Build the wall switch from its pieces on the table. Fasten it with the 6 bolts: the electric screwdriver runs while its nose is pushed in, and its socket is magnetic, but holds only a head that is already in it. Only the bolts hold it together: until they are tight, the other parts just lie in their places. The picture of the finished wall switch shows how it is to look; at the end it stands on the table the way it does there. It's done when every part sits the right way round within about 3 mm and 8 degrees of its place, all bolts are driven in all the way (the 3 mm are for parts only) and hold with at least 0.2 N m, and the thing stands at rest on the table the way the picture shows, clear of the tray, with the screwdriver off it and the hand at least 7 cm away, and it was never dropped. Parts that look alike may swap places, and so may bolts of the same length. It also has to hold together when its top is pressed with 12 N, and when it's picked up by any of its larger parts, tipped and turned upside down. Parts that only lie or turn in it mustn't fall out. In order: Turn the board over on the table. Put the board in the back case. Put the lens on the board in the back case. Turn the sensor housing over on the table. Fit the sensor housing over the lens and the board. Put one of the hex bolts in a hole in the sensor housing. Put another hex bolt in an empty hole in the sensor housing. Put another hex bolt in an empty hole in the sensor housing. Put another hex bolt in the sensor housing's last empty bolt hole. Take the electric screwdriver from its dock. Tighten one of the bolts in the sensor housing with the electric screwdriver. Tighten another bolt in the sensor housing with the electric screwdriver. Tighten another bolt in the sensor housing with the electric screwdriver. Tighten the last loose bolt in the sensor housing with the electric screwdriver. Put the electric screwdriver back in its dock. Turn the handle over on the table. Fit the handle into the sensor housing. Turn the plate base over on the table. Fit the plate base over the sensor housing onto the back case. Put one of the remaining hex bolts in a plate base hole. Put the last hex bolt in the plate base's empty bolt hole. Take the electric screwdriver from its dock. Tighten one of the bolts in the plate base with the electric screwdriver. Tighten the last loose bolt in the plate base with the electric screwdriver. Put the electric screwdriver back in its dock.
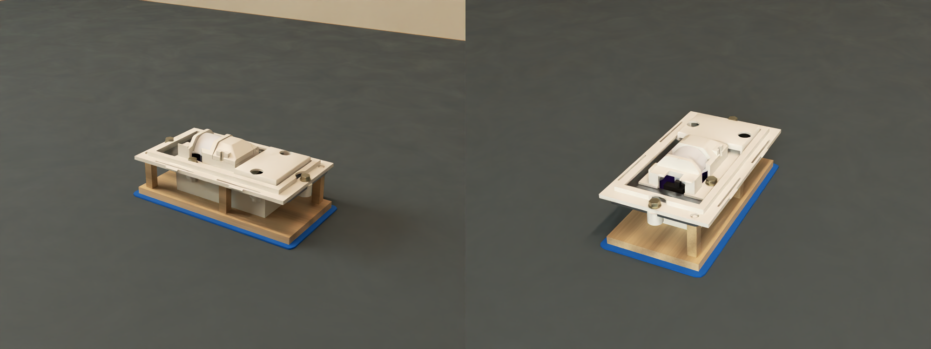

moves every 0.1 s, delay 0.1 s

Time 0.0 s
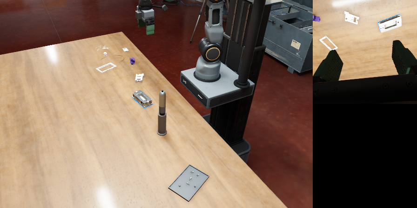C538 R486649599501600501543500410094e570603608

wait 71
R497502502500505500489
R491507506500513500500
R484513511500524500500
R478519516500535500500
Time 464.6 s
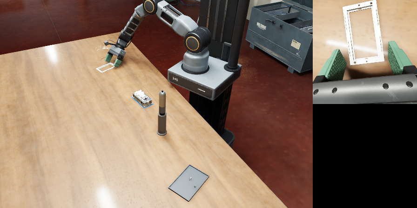C538 R426730654453575455431500572079e496630643

R500500500500500500500
hold
R500500500500500500496
R500500500500500500497
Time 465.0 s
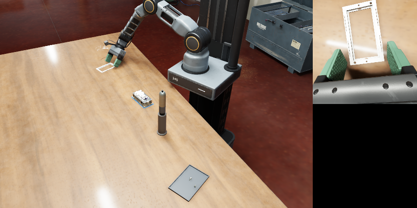C538 R426730654452575455431500573076e496630643

hold
R500500500500500500497
hold
R500500500500500500497
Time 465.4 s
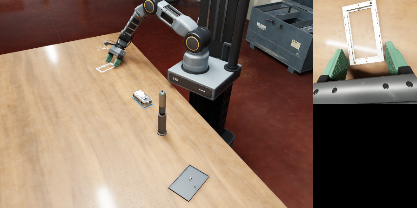C538 R426730654452575455431500573070e496630643

hold
R500500500500500500497
hold
R500500500500500500497
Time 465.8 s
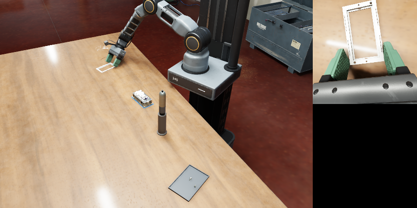C538 R426730654452575455431500573065e496630643

hold
hold
R500499500500500500496
R500499500500500500508
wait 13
R500494500504497496500
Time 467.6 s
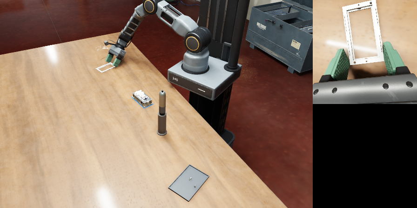C538 R426730654452575455431500573065e496630643

R499486501509494491500
R497479501516490486500
R496477501521487482500
R496477501524486481500
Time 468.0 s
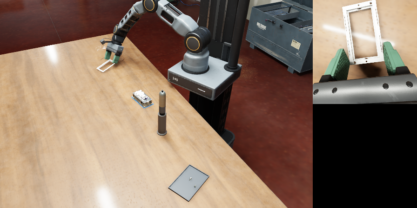C538 R426724655469588464424500565065e496626640

R496479502525487482500
R496480503527487483500
R495481503528487484500
R496483502528487485500
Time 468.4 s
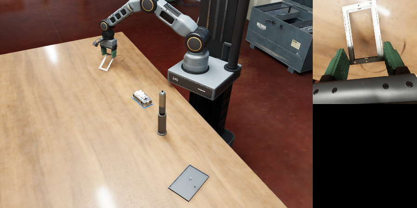C538 R424714656500600502411499546065e492623627

R497486503528487487500
R496489503529486488500
R496491503530486490500
R496494503531487491500
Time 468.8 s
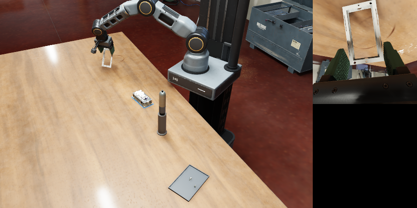C538 R422709657512591539405500530065e489624620

R497497504531487492500
R497500503532490493500
R498504502532493494500
R498507495528496496500
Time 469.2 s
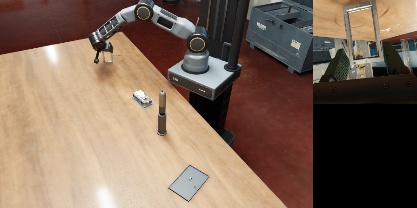C538 R421708659511564576401500514065e485628612

R498508488522498497500
R499507481514500498500
R498507477
R497507475498500500500
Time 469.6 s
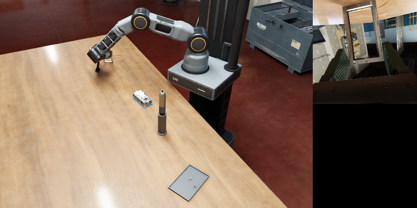C538 R419711652511540591401500512065e480638604

R497509475493500500500
R497509477487500501500
R497509479483500502500
R498509480480500503500
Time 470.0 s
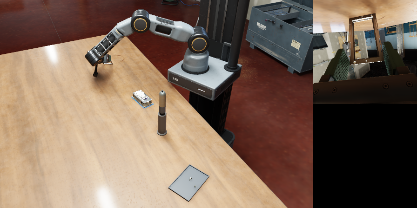C538 R418714643510551585401500512065e480638601

R498510481480500502500
R498511482480500502500
R499512484480500502500
R499513485480500503500
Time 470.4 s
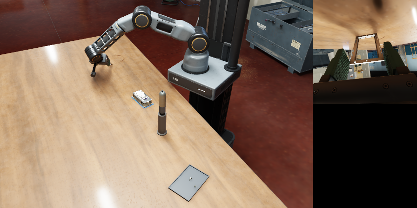C538 R417719635508574567401501512065e482633602

R499513486480500503500
R499513488480500502500
R499513490480500502500
R498514491480500502500
